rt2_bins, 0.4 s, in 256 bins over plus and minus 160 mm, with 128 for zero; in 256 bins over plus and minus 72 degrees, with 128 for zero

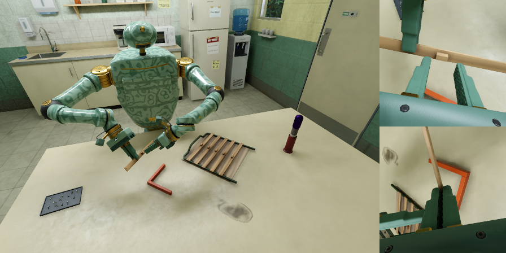R 574 -110 157, 45 45 -77, -20 -79 -58, 3. L 542 -45 162, -19 -79 -59, -87 42 -27, 34. Base. Camera 1198 -11 692, -81 19 -55, 25 97 -3

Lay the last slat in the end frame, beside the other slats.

0 128 128 128 128 128 128 245 127 123 126 128 128 128 176 128 128 128
